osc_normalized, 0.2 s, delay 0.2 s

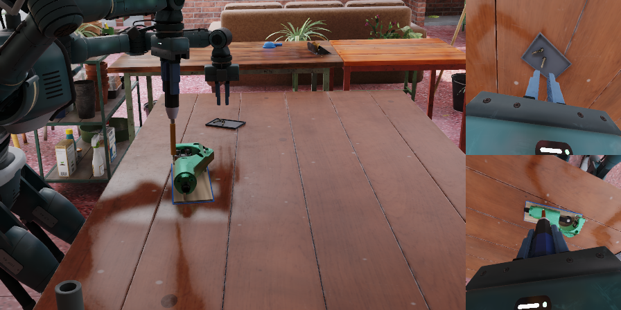R 441 -147 260, -3 -6 -100, -55 83 -3, 31. L 538 389 85, 0 0 -100, 100 3 0, 16. Base. Camera 631 -1541 591, -3 94 -34, 100 2 -2

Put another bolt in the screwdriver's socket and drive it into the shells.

[0.024, -0.037, 0.001, -0.003, -0.015, -0.222, 1.00, 0.000, 0.000, 0.000, 0.000, 0.000, 0.000, 0.71, 0.000, 0.000, 0.000]
